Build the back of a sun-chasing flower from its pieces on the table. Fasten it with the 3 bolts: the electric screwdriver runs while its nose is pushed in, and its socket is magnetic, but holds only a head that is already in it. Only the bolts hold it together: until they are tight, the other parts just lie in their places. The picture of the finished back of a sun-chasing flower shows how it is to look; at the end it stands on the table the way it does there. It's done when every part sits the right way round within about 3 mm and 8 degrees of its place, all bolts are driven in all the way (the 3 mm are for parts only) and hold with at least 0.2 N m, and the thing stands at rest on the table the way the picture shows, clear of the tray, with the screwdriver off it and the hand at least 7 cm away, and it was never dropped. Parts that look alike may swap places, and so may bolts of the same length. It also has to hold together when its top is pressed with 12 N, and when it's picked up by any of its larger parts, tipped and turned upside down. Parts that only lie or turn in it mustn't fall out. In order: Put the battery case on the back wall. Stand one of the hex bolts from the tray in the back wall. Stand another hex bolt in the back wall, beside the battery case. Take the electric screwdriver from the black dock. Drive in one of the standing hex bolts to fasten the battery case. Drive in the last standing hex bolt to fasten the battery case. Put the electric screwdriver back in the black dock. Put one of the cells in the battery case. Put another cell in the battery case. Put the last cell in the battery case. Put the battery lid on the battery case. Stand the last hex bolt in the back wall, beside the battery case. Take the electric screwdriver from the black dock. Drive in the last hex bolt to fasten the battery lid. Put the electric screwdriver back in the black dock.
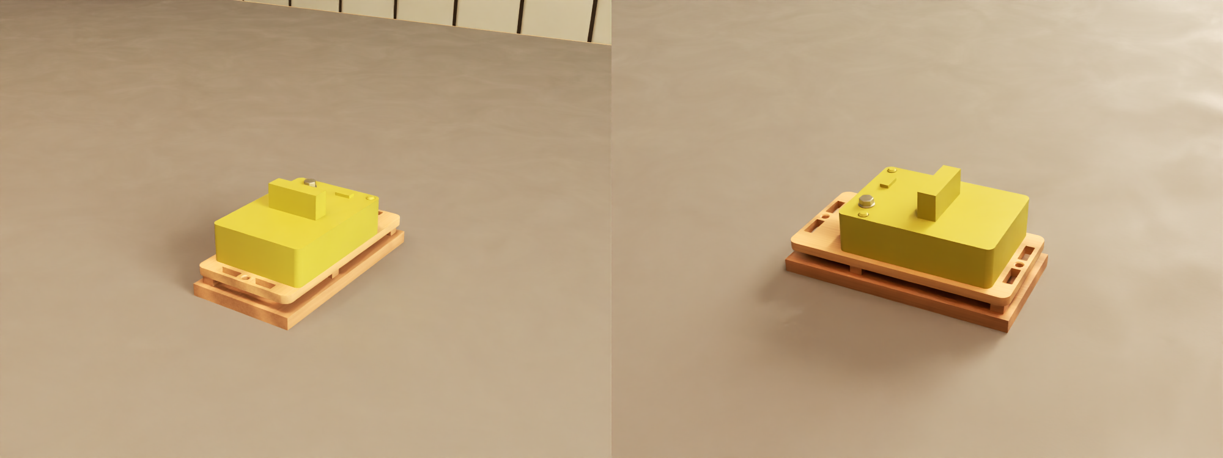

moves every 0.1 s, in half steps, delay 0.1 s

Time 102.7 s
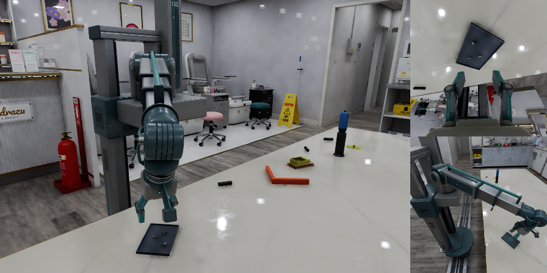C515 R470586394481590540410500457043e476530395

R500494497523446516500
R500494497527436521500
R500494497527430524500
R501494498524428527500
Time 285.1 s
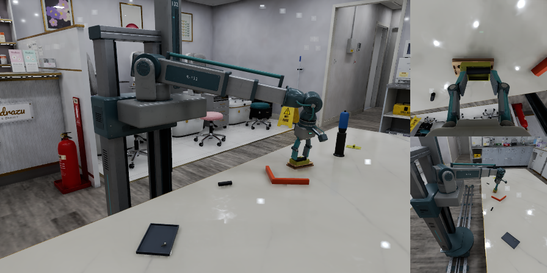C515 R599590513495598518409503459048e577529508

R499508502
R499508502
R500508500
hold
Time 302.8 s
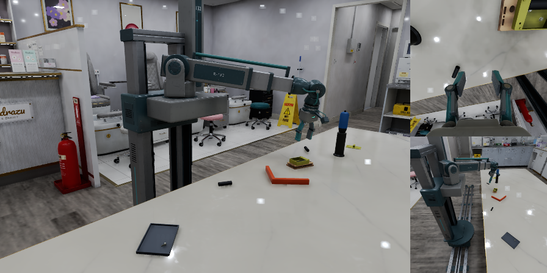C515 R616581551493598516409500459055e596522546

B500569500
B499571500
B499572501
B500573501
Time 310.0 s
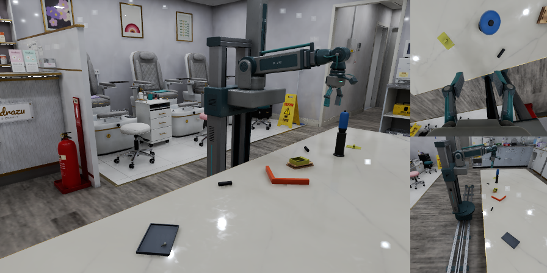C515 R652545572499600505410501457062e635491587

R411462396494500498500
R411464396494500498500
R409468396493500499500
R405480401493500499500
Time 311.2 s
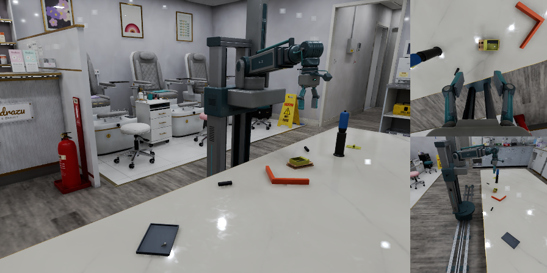C515 R606543530503600495410501457062e597490557

R388550429491500498500
R390552430491500498500
R390556430492500497500
R388556429491500495500
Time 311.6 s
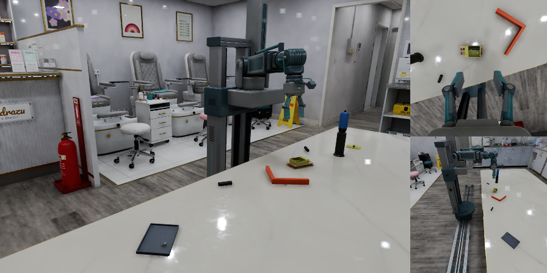C515 R588551518505599490410500456062e582496549

R385556429490500497500
R384554428490500497500
R384552428491500498500
R386550427491500498500
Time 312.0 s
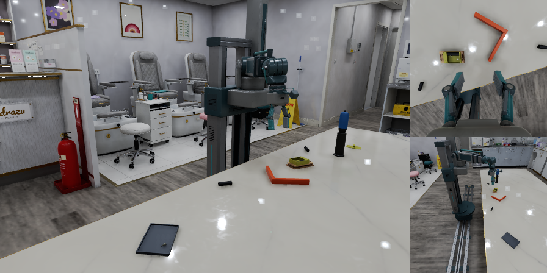C515 R568560506508599485410500456062e563505539

R388548429491500498500
R388550429491500498500
R387552430492500497500
R386552427491500495500
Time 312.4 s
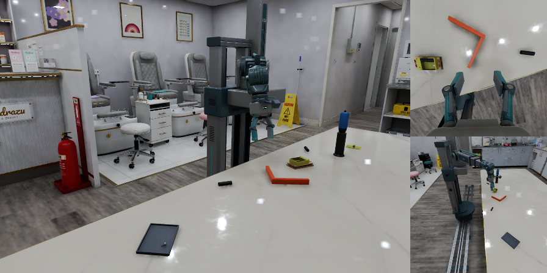C515 R553567496509598481410500456062e551510532

R385554429491500495500
R386554427490500497500
R385554429491500498500
R393554432492500497500
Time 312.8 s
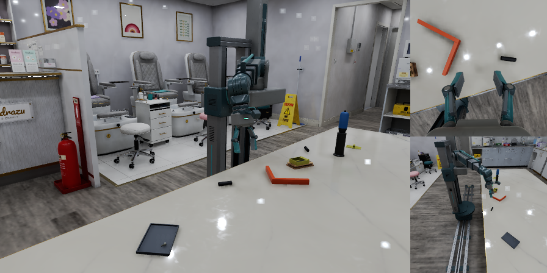C515 R535576485512597477410500456062e535518522

R402556440494500498500
R422560453494500498500
R445558466
R468554482
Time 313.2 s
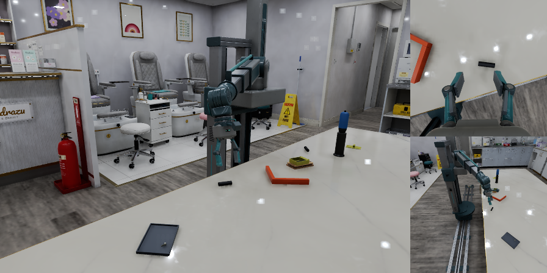C515 R519584475514595473410500456062e520526514

R485546490
R494534495
R498526499
R501516498
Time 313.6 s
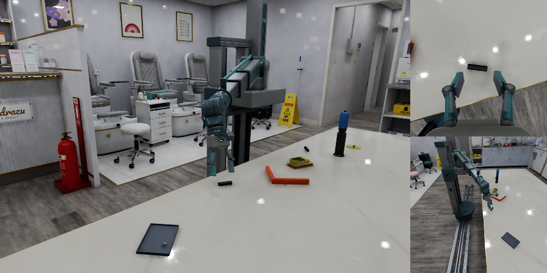C515 R515592473514595472410500456062e516533512

R501510498
hold
hold
hold
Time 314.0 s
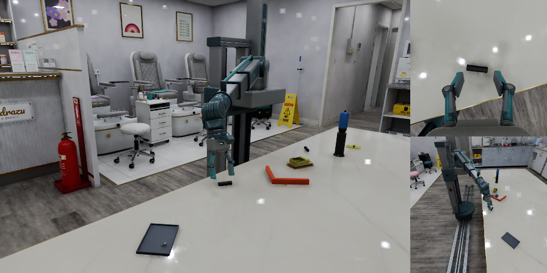C515 R515594472514595472410500456062e516535512

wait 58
R501496498502500501500
R504492498503500502500
R507488495518504509500
R511486493539510518500
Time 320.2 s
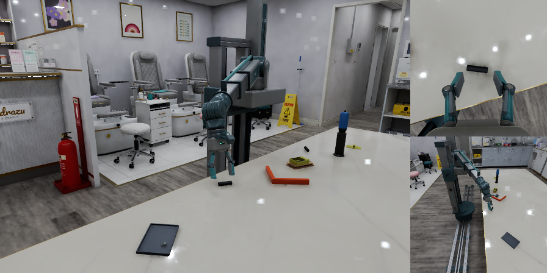C515 R516594472513596473410500456062e517535511

R512488489566514530500
R511492486590520538500
R507498485593520538500
R503502487585520534500
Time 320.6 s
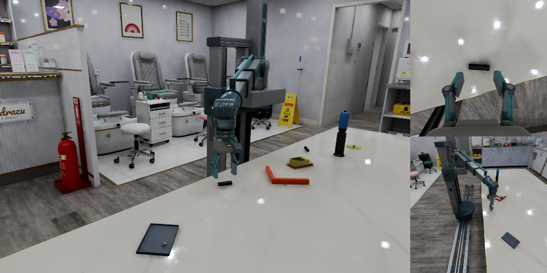C515 R517593471498600507407501463062e524532495

R500506490560514525500
R501508493537508514500
R501508496518504507500
hold
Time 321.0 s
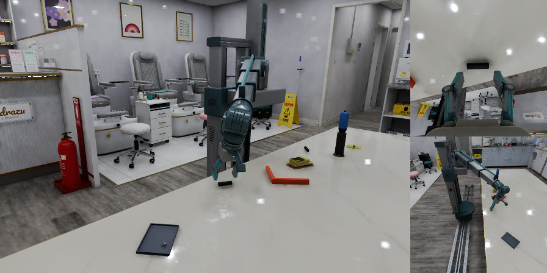C515 R517594469488592538405500470062e530536473

hold
hold
R500500500
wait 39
R500502500
R500506500
R500512500
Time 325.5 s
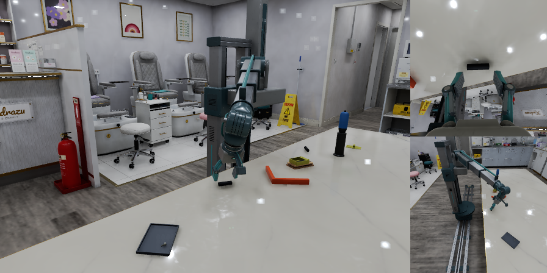C515 R518594469487591540405500470062e530538471

R500516503
R500518503500502500500
R500516503
R502512501
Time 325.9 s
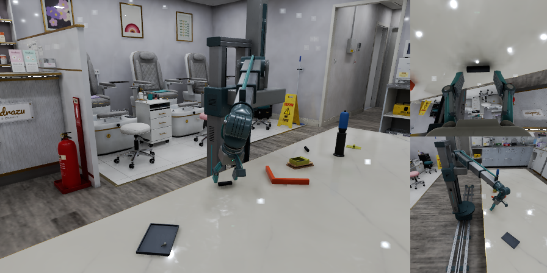C515 R518596469487591540404500470062e530540471

hold
hold
R500502500
hold
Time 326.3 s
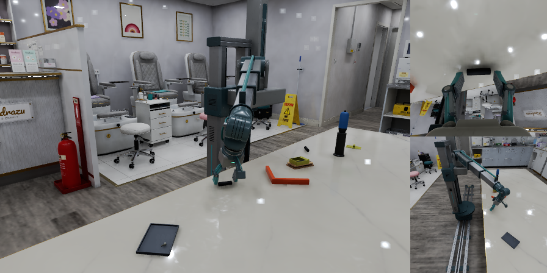C515 R518598469488591540404500471062e530541471

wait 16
R500500500500500500482
hold
hold
hold
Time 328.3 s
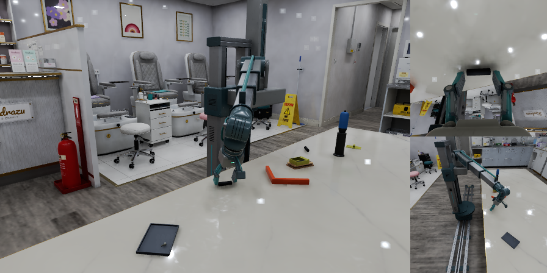C515 R518598469488591540404500471051e530541471

hold
hold
R500500500500500500495
hold
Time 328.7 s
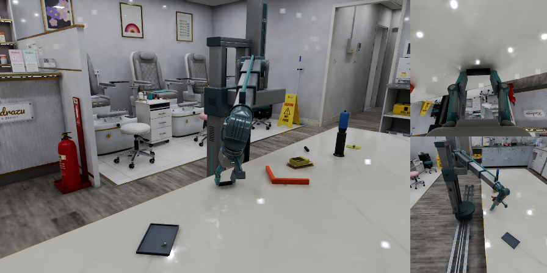C515 R518598469488591540404500471048e530541471

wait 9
R500496500
R500490500
R500478500
R501464498
R501458498
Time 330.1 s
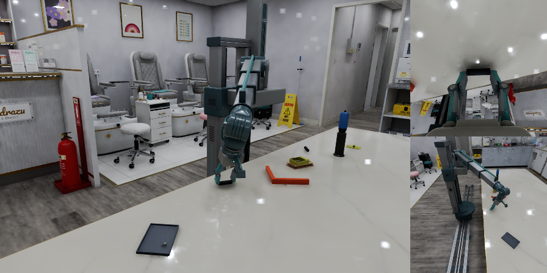C515 R518597469488591540404500471048e530540471

R500462497
R498472499
hold
R500492500
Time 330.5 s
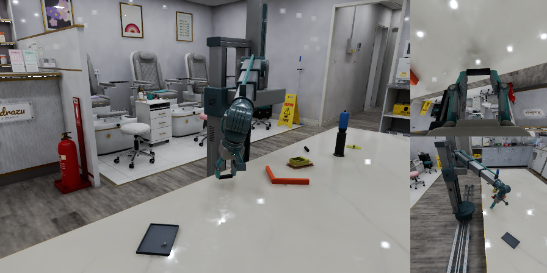C515 R518591469488591540404500471048e530535471

hold
hold
hold
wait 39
R499502502493500499500
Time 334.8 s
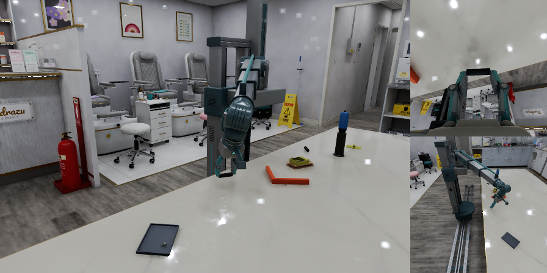C515 R518590469488591540404500471048e530534471

R499504504483500496500
R498508506465500490500
R498510509448500484500
R497512510435500479500
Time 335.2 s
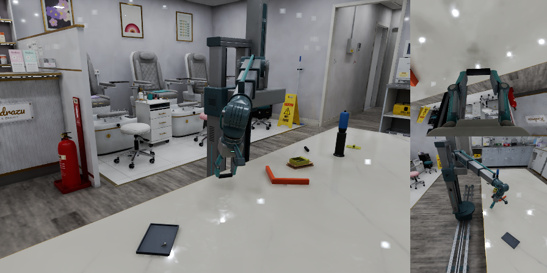C515 R518590470490595530404499471048e529533475

R497514510428500478500
R497516510425500476500
R497518510428500478500
R495518509438500481500
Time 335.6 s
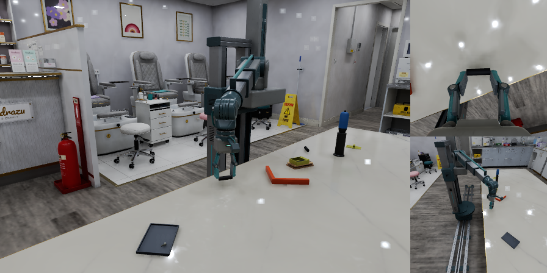C515 R517593471503599489404500471048e523533502

R495520506454500487500
R498522503471500492500
R499522502
R500518500
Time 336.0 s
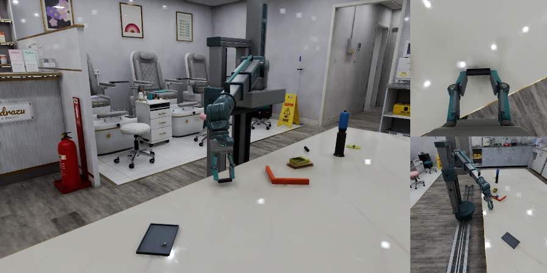C515 R517596472509595470404499471048e520536512

R500512500
R500506500
hold
hold
